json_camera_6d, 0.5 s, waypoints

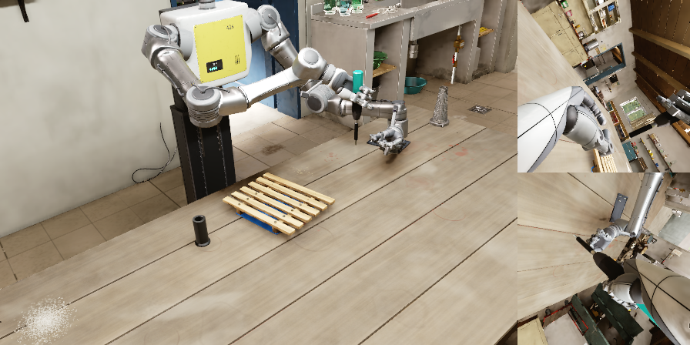R 340 -206 1397, 66 54 -52, 59 5 81, 0, tips 25 83 120, 25 78 91, 6 49 78, -12 46 76. L 400 -105 1568, -88 13 -45, -45 -46 76, 2, tips 18 -38 122, 19 -64 123, 7 -47 80, -11 -43 71. Base. Camera 876, -7 -86 -50
{"right": {"position": [0.340, -0.206, 1.397], "rotation": [-0.463, 0.839, 0.284, 0.588, 0.051, 0.807], "gripper": 0.000, "thumb": [0.025, 0.083, 0.120], "index": [0.025, 0.078, 0.091], "middle": [0.006, 0.049, 0.078], "ring": [-0.012, 0.046, 0.076]}, "left": {"position": [0.400, -0.105, 1.568], "rotation": [0.107, -0.876, -0.470, -0.454, -0.464, 0.761], "gripper": 0.002, "thumb": [0.018, -0.038, 0.122], "index": [0.019, -0.064, 0.123], "middle": [0.007, -0.047, 0.080], "ring": [-0.011, -0.043, 0.071]}, "base": [0.000, 0.000, 0.000]}

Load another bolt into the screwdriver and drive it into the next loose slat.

{"right": {"position": [0.270, -0.185, 1.404], "rotation": [-0.453, 0.855, 0.252, 0.525, 0.027, 0.851], "gripper": 0.000, "thumb": [0.028, 0.096, 0.109], "index": [0.025, 0.075, 0.088], "middle": [0.006, 0.049, 0.074], "ring": [-0.012, 0.047, 0.074]}, "left": {"position": [0.440, -0.122, 1.625], "rotation": [-0.182, -0.735, -0.653, -0.538, -0.481, 0.692], "gripper": 0.000, "thumb": [0.018, -0.039, 0.122], "index": [0.019, -0.062, 0.124], "middle": [0.007, -0.047, 0.078], "ring": [-0.011, -0.043, 0.071]}, "base": [-0.001, 0.000, 0.000]}
